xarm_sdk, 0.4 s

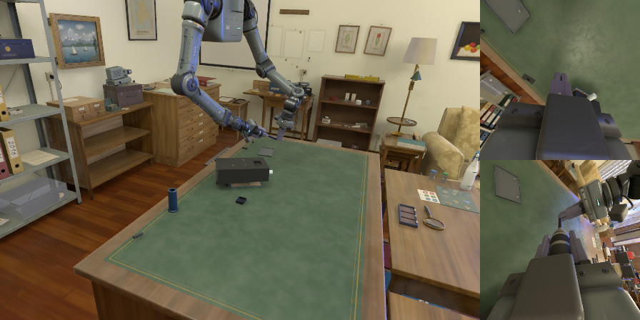R 250 73 235, 49 77 -40, 58 5 81, 37. L 329 187 185, -22 -7 -97, 79 -60 -13, 1. Base. Camera 742 -1447 750, -34 85 -40, 92 39 5
right.set_servo_cartesian([250.0, 73.2, 235.4, 116.2, -25.4, 135.7])
right.set_gripper_position(333)
left.set_servo_cartesian([329.3, 187.1, 185.4, -172.3, 10.6, 54.1])
left.set_gripper_position(12)
base.move(0.0, 0.0, 0.0)

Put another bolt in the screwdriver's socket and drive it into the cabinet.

right.set_servo_cartesian([251.6, 74.7, 235.6, 117.3, -32.9, 131.8])
right.set_gripper_position(247)
left.set_servo_cartesian([328.8, 185.5, 185.7, -172.4, 10.9, 54.1])
left.set_gripper_position(0)
base.move(0.0, -0.2, 0.0)
